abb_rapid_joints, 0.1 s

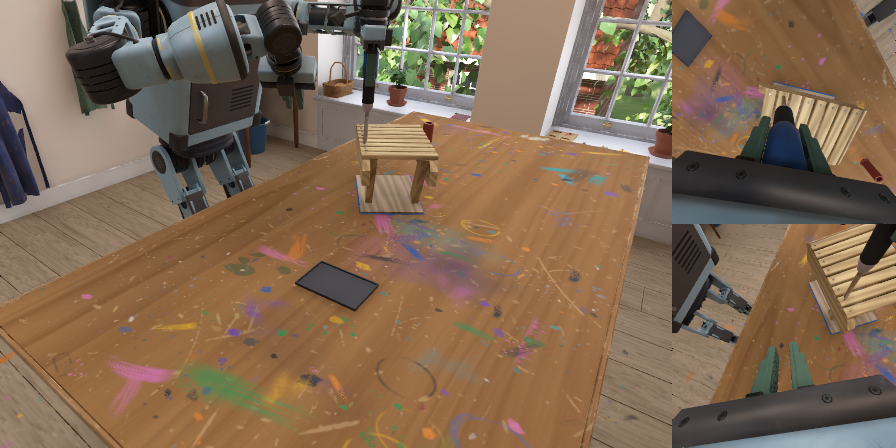R joints 97 43 -70 96 -61 88 114, 446 -130 317, -31 54 -78, 87 50 0, 15. L joints 106 15 -69 80 85 -110 -79, 520 60 348, -1 -2 -100, -60 80 -1, 36. Torso joints 473. Base. Camera 1076 -859 563, -50 71 -50, 81 58 2
T_ROB_R: MoveAbsJ [96.9,42.7,-70.4,95.9,-61.2,87.8,114.5], vmax, fine, tool0;
T_ROB_R: g_MoveTo 15.2;
T_ROB_L: MoveAbsJ [105.7,14.7,-68.8,79.7,85.4,-109.8,-79.3], vmax, fine, tool0;
T_ROB_L: g_MoveTo 36.3;
Set_torso [472.8];
Set_base [0.0,0.0,0.0];

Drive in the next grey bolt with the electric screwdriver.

T_ROB_R: MoveAbsJ [97.2,42.8,-70.3,96.1,-61.1,87.9,114.7], vmax, fine, tool0;
T_ROB_L: MoveAbsJ [106.8,14.9,-69.8,79.9,86.5,-109.2,-79.0], vmax, fine, tool0;
T_ROB_L: g_MoveTo 0.1;
Set_torso [471.7];
Set_base [0.0,-0.1,0.0];
